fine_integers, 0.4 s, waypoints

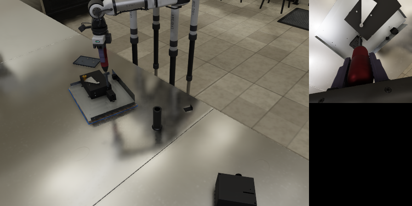R 669 102 236, 1 1 -100, -86 -51 -2, 35. Base. Camera 1422 892 856, -64 -43 -64, -56 83 0
66886,10190,23599,-27159,15462,-31,3511,0,0,0

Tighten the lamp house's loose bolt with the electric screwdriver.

67016,10656,23986,-27690,14529,-84,2525,-2,-14,2
